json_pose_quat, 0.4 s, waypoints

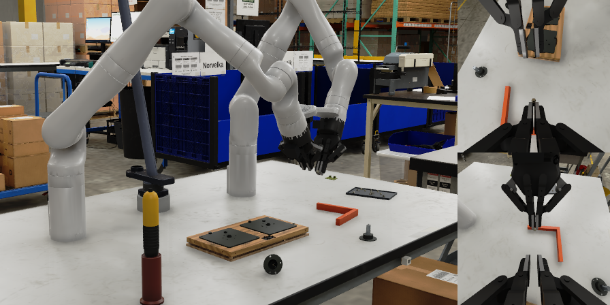R 413 214 936, -17 62 -76, 97 25 0, 11. L 389 317 907, 13 -51 -85, -98 -18 -4, 2. Camera 1469 -1156 1275, -69 70 -18, 71 71 1
{"right": {"position": [0.413, 0.214, 0.936], "rotation": [0.274, -0.574, -0.743, -0.209], "gripper": 0.011}, "left": {"position": [0.389, 0.317, 0.907], "rotation": [0.159, 0.735, -0.620, 0.224], "gripper": 0.002}}

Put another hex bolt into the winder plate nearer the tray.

{"right": {"position": [0.406, 0.234, 0.921], "rotation": [0.286, -0.569, -0.740, -0.216]}, "left": {"position": [0.394, 0.285, 0.911], "rotation": [0.188, 0.755, -0.579, 0.245], "gripper": 0.000}}
